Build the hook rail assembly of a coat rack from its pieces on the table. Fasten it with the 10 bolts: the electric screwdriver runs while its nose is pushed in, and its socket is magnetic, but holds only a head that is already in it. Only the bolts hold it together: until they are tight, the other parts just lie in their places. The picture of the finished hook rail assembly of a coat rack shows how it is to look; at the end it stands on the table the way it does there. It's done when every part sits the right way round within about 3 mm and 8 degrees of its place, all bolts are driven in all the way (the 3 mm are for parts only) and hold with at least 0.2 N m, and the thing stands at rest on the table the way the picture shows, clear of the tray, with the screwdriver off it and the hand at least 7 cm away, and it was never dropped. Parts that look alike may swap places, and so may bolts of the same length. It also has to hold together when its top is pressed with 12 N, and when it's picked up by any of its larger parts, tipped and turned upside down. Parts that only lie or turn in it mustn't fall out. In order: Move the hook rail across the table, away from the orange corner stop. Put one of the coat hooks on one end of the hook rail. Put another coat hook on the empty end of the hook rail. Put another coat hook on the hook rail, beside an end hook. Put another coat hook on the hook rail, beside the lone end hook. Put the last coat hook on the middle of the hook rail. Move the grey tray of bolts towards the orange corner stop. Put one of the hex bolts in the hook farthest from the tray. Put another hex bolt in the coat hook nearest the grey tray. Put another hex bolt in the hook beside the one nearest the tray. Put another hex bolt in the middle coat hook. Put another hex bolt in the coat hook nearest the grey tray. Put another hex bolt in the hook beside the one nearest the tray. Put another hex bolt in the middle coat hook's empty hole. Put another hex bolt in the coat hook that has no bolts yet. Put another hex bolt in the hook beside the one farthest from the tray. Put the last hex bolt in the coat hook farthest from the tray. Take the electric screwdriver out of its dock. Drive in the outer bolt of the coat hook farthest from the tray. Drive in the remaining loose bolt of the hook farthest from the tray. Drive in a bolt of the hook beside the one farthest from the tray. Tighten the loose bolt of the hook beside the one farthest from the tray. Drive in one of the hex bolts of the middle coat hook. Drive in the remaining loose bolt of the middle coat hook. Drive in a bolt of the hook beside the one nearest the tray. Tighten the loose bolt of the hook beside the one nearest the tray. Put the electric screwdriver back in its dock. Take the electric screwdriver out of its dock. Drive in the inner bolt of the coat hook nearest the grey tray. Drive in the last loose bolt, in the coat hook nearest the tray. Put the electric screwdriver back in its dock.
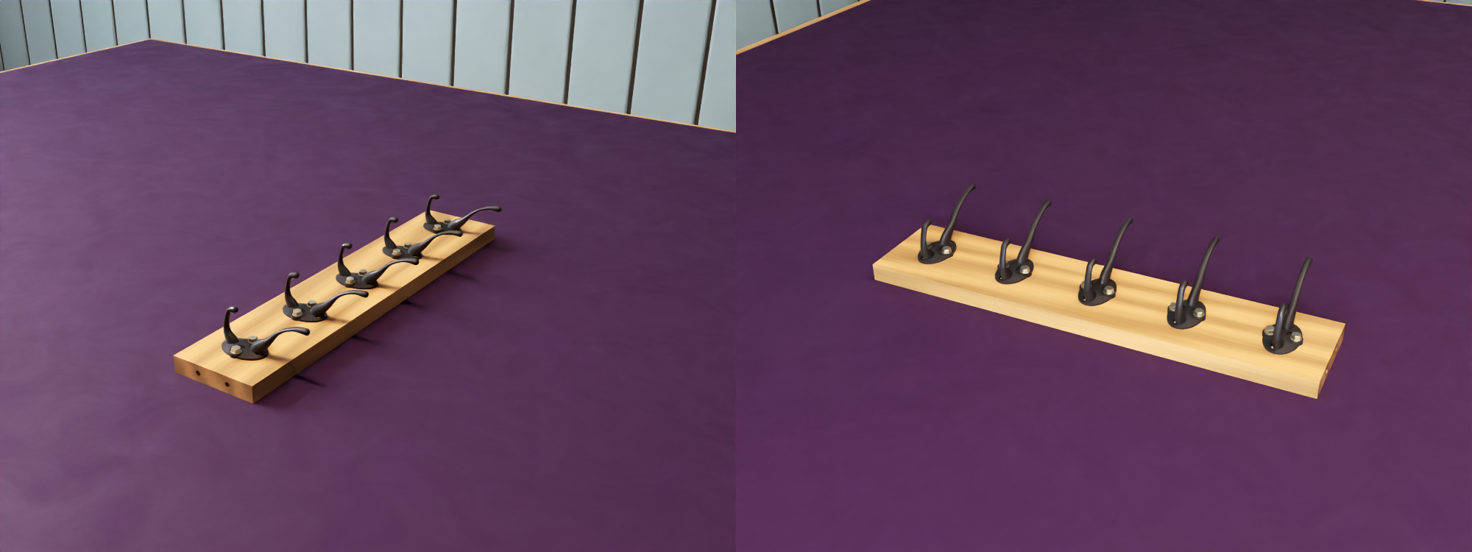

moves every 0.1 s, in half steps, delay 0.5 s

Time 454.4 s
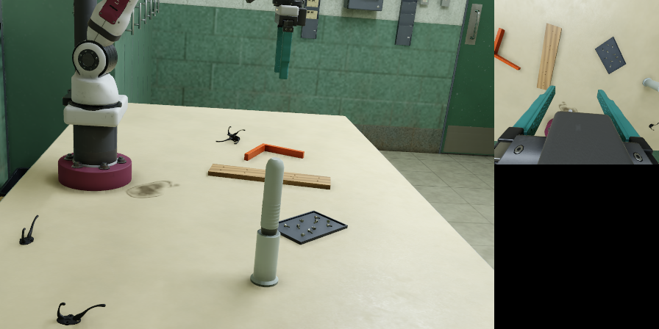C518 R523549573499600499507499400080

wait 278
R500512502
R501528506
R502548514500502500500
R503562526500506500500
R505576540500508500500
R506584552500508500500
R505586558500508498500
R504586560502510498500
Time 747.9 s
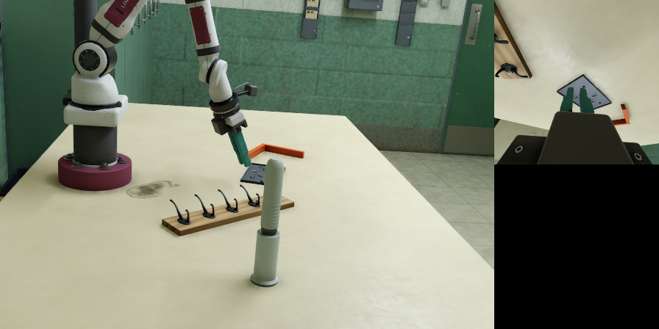C518 R506609593537589525445499584011

R512522513
R502514504
R500506500
hold
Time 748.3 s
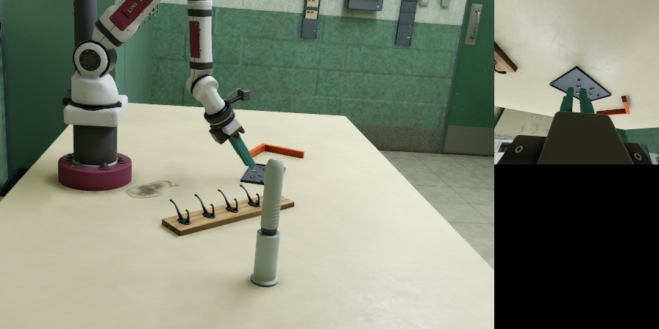C518 R510613600552579533447499585011

hold
hold
hold
hold
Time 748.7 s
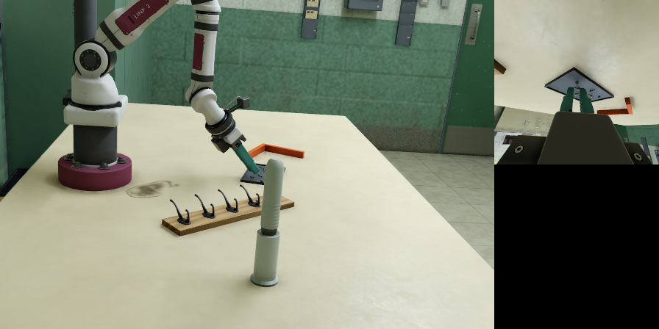C518 R512617602555576534448499585011

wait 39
R500502500
R500506500
R500512498
R500514498
R500512498500500498500
R498510500
R500508500
hold
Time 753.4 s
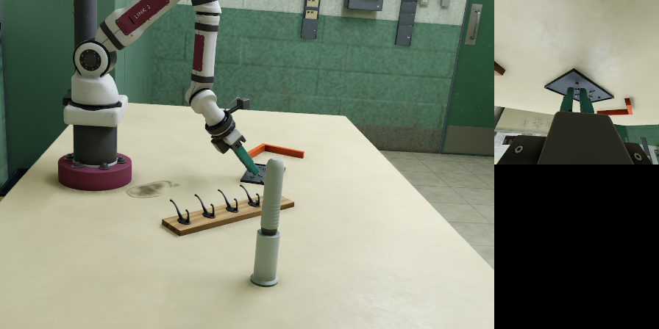C518 R512618602555576535448499585011

R500504500
R500504500500500502489
hold
hold
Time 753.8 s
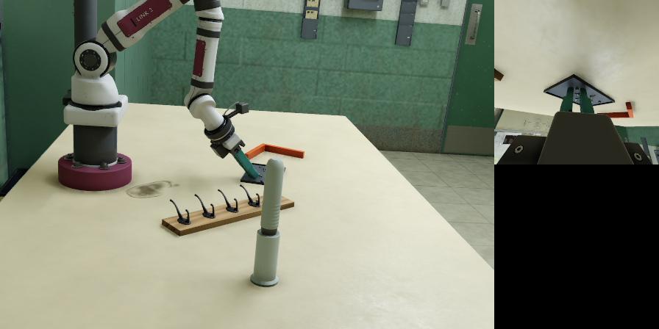C518 R512620602556576534448499585011

hold
hold
hold
hold
hold
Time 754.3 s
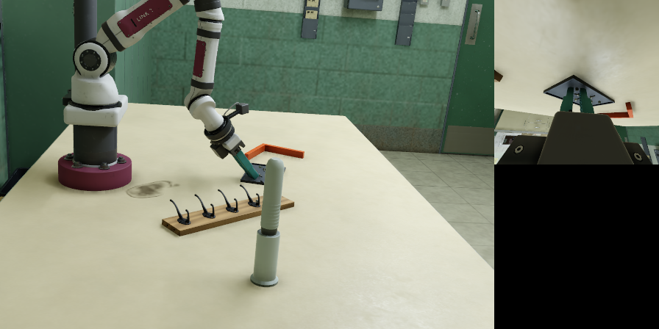C518 R512620602555576535448499585010

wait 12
R498502500
R498490498
R497476494498500502500
R487464479493498509500
R473464465490496517500
R468470456487496524500
R474478453485496526500
R482484456485498524500
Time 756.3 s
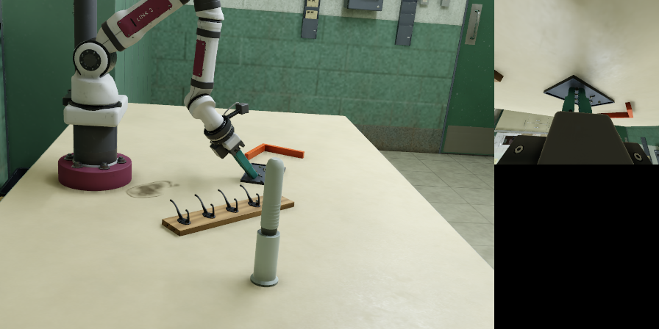C518 R512620602555576535448499585006

R489488463484498520500
R494492470488498516500
R497494474490498513500
R497494478491498511500
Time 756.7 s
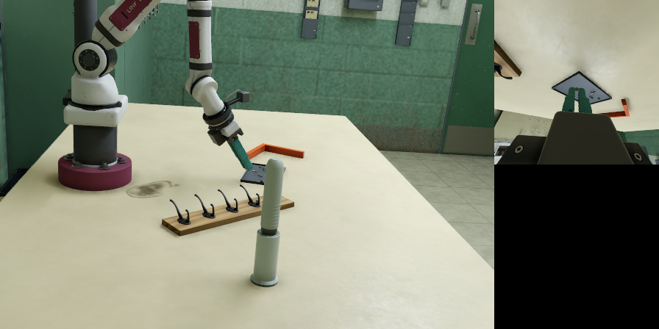C518 R507612595546583531446498584006

R499494478491498511500
R497496478492498513500
R497496472490498513500
R498494466488498516500
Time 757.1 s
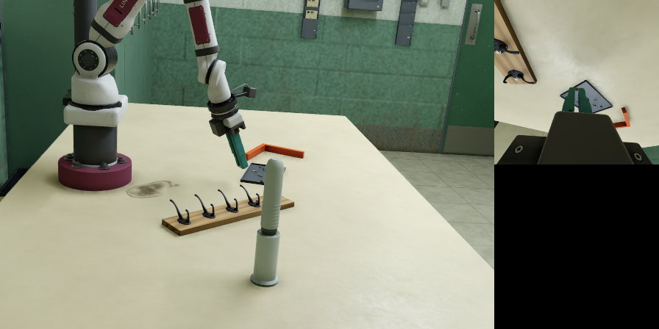C518 R504609588533592523445499583006

R497494458486498520500
R494496450481496525500
R491498443477496529500
R490498437476496531500
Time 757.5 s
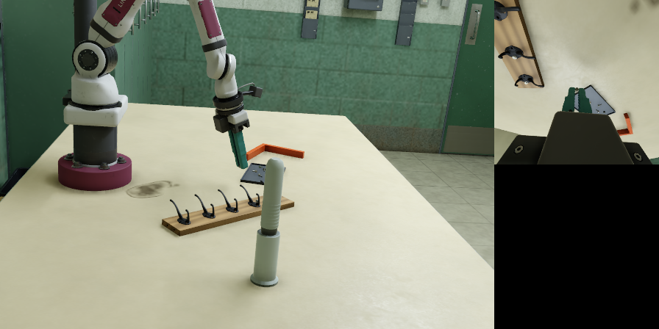C518 R504608583526595519444499583006

R490500437476494531500
R490502439475494529500
R493504440475494529500
R498508440475496529500
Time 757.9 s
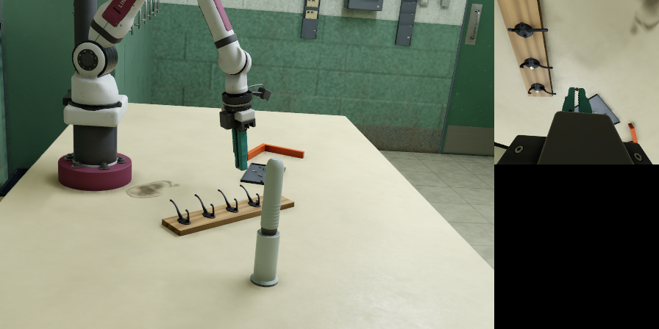C518 R503606574511599509442499581006

R505512441475496529500
R509518444477494527500
R512522448481494523500
R507528461488496514500
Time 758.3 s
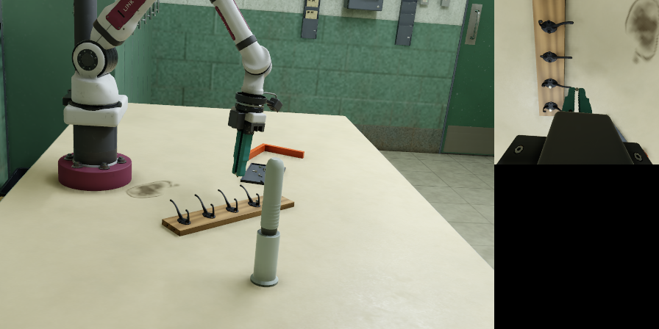C518 R502606563492600495440499580006

R499532478
R495526491498498502500
R494518497
R498510498
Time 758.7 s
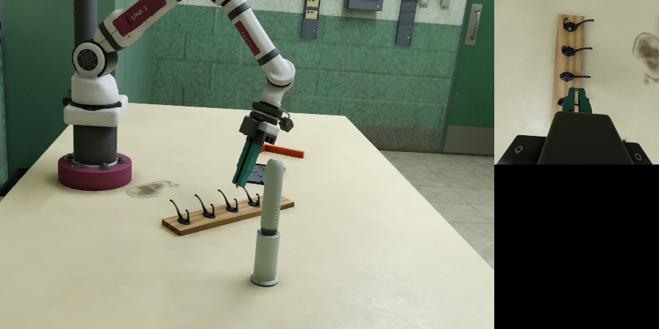C518 R503607549469592476437499578006

hold
hold
hold
hold
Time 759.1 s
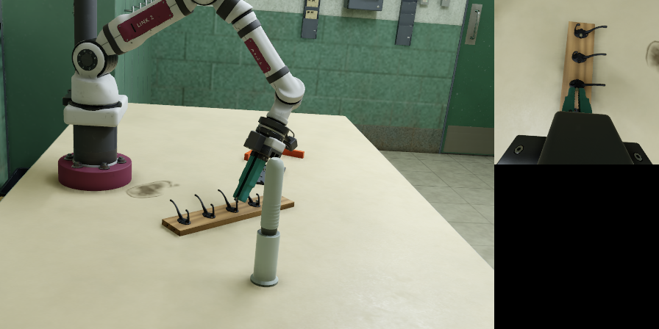C518 R504613543464588471436500577006

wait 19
R498504500
R498506498
R500506498
R500504500
R498504500
hold
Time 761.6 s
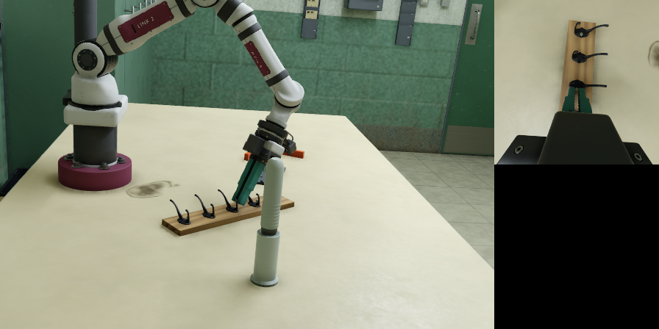C518 R503614543464588471436499577006

R500502498
R500502498
R498502498
hold
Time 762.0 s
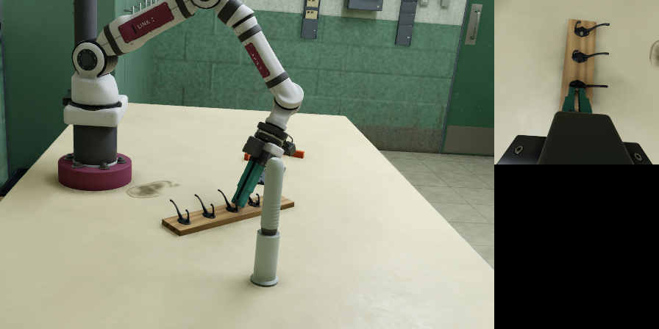C518 R503615543464588471436499577006

hold
R500502498
R500504500
hold
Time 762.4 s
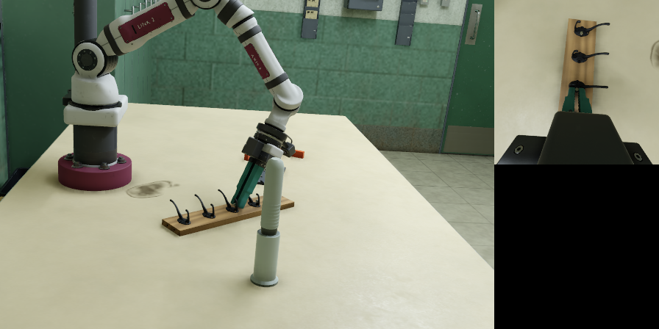C518 R503616543464588471436499577006

hold
hold
hold
hold
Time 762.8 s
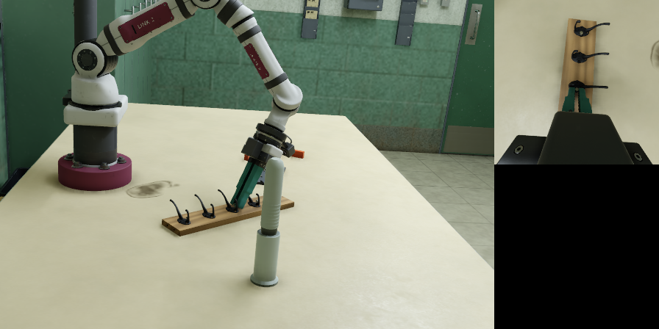C518 R503616543464589471436499577006

hold
hold
hold
hold
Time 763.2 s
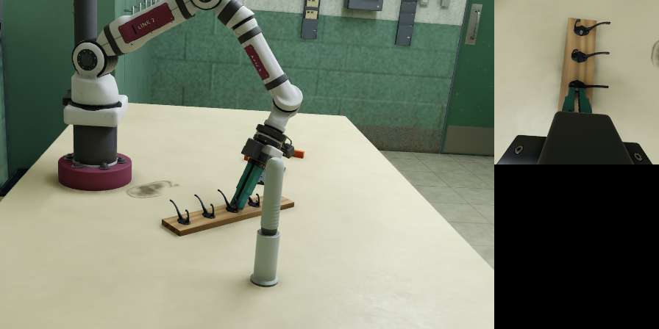C518 R503617543464588471436499577006

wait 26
R500500500500500500514
R500500500500500500505
hold
hold
hold
R502490504
R507474507
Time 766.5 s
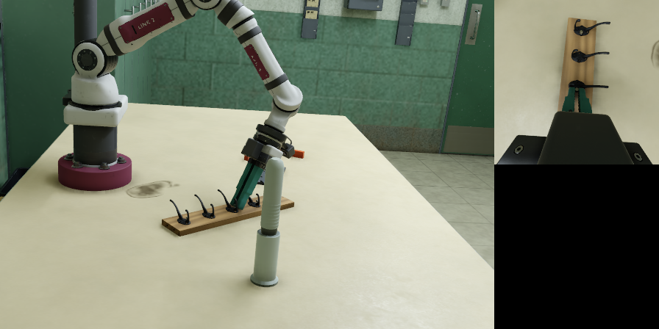C518 R503617543464588471436499577006

R514462516504496500500
R521456524510490501500
R522460531516482502500
R521472536521476503500
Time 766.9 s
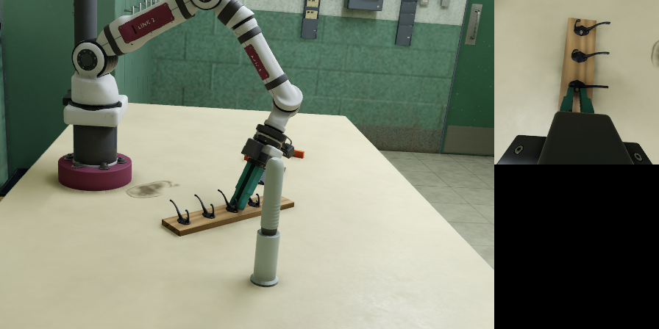C518 R503617543464588471436499577011

R519482536525474503500
R516486534527472503500
R514490532527472503500
R514492534525472503500
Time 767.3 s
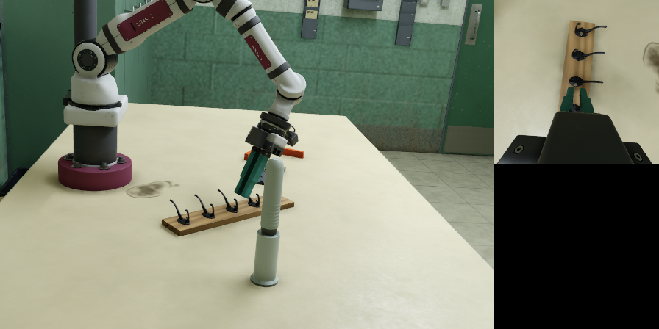C518 R505611545465589471434498575011

R515494538525474503500
R513496541525474503500
R513498541526474501500
R511498541526472501500
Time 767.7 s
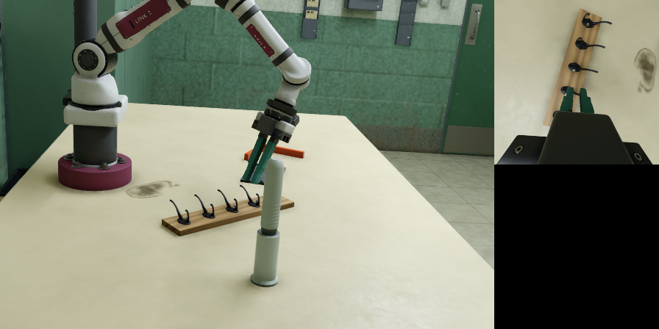C518 R510605553468593481421484559011

R509498543527472503500
R510496545527474503500
R509496543525474503500
R509498543525472503500
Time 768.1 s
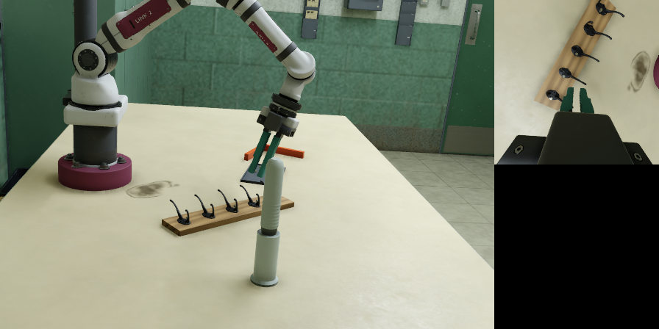C518 R513604561468594491411474538011

R505500544527472503500
R506500546527474503500
R506500546524474501500
R503502544524474501500
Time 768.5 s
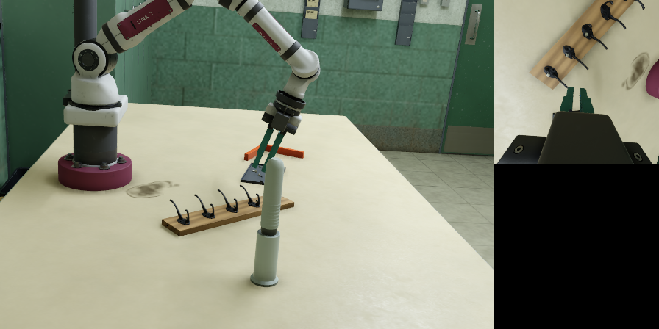C518 R516604570467595502407467514011

R501504542527472503500
R500504544527472503500
R500504544527474503500
R499506542525474503500
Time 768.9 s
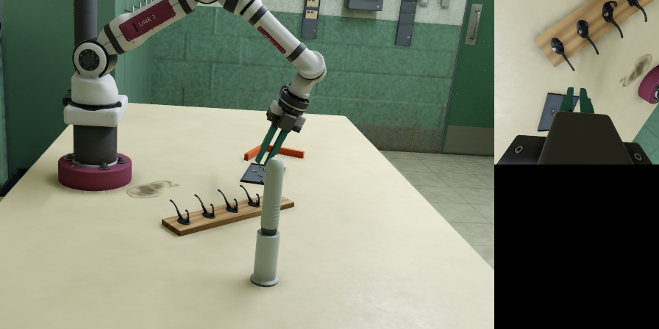C518 R518604579464592512407465489011

R499506542525472503500
R495508543524472501500
R495510541526474501500
R495510539527474503500
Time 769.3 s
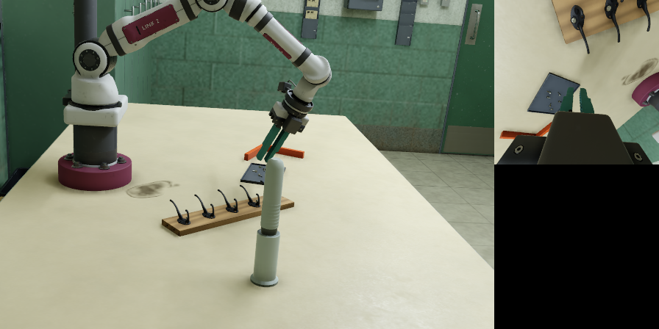C518 R519604588459589520412467467011

R495510539527474503500
R493514537525474503500
R492518535525472503500
R492520535525472503500
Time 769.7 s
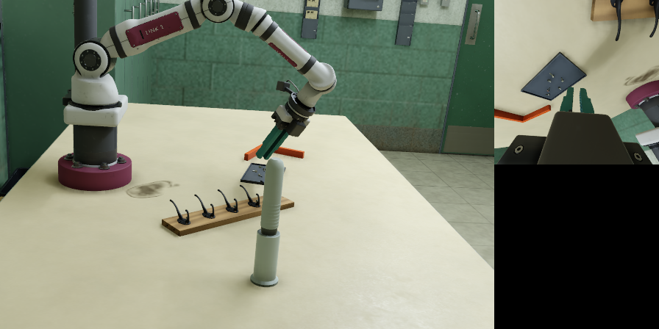C518 R518606599452583527423475442011

R494526531522478501500
R495532527516484500500
R496530519510490501500
R499524508
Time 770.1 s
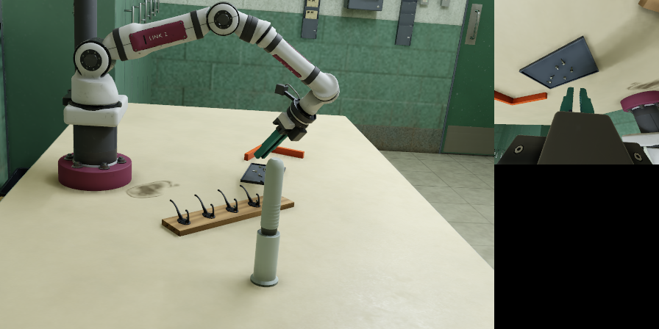C518 R517609607444577532436486424011

R500514502
R500506500
hold
hold
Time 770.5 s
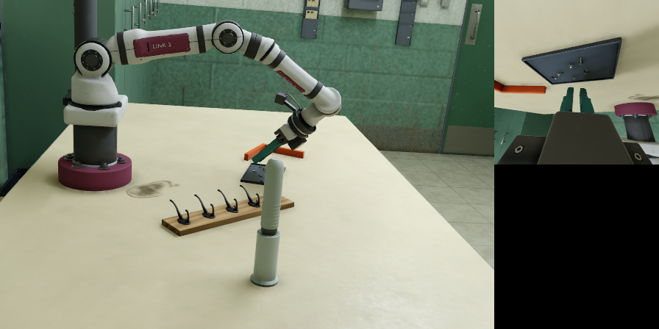C518 R516614614438571533451497413011

hold
hold
hold
hold
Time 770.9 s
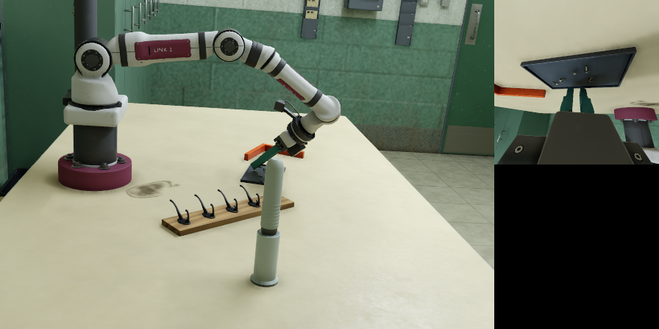C518 R516617615437570533452499412011

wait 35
R500504500
R498508502
R496512502
R498512502
R500510500
R500508500
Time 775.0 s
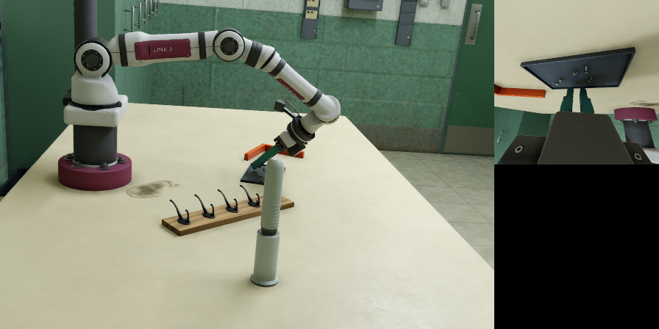C518 R516617615437570533452499412011

R500506500
hold
R500504500500500500489
hold
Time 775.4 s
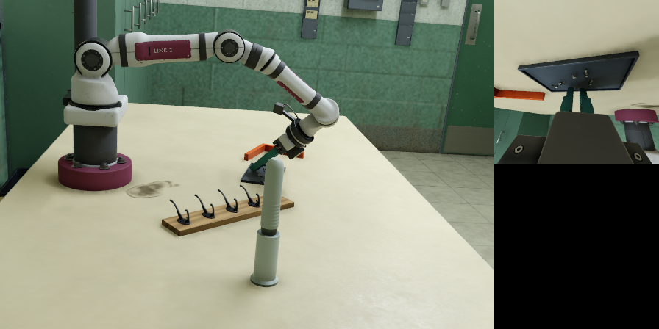C518 R515619616437570533452499412011

hold
hold
R500504498
hold
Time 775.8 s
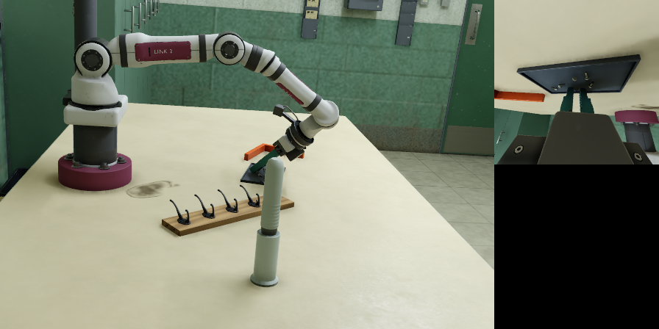C518 R515620616437570533452499412011

hold
hold
hold
hold
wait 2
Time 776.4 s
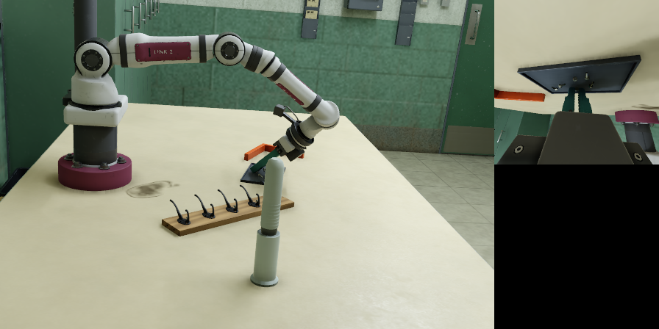C518 R515620616437570534452499412006

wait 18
R500494496500498498500
R497478494500498496500
R490466485501494490500
R482464470502486484500
R481470458501480478500
R482476456501476474500
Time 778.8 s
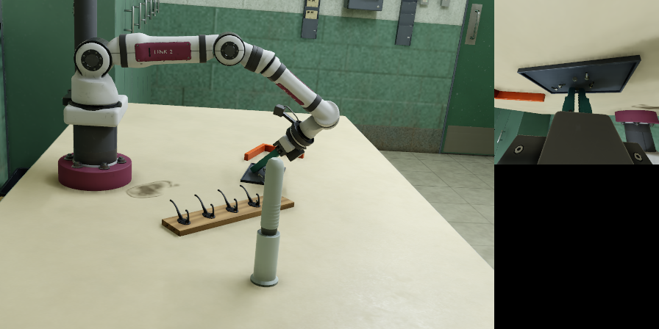C518 R515620616437570534452499412006

R487480457502474469500
R493482457502474469500
R497484456502476469500
R498486456500476470500
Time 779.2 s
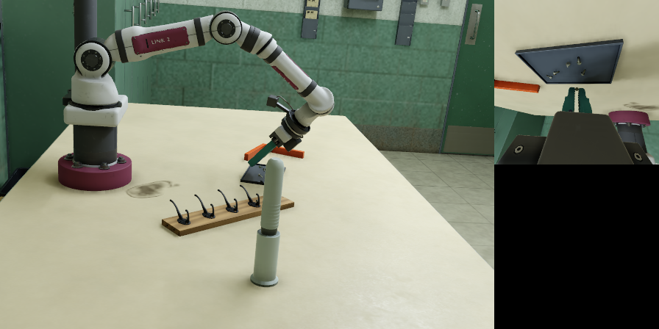C518 R514615612441574532456503410006

R501488458500476470500
R505490457502476471500
R507492457502476471500
R508492455502476469500
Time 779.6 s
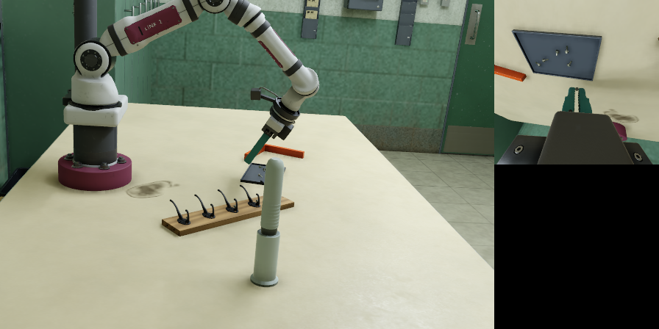C518 R511609603455586523476514404006

R509494457500476470500
R506498455500476470500
R506500455502476469500
R506500455502476469500
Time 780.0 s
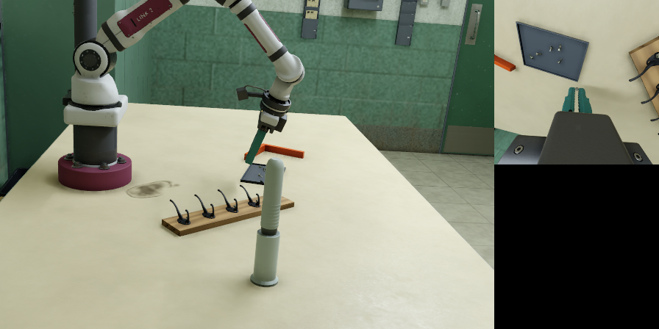C518 R511607594472594519497519402006

R504500455502476469500
R505502457500476470500
R507506457500478470500
R511508456502478469500
